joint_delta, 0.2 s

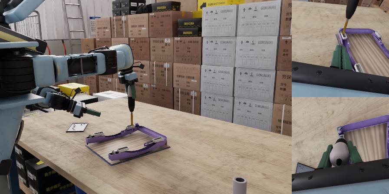R joints 114 -2 -91 41 81 -83 53, 671 -24 214, 21 -3 -98, -16 -99 -1, 35. L joints 79 44 -91 118 -10 -47 -99, 528 77 126, 80 -46 -38, -50 -87 0, 2. Torso joints 439. Base. Camera -234 -1089 514, 67 71 -22, 72 -69 -2

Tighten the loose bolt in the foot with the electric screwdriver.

R499498499496499500498465 L500500500500500500500498 B500500500
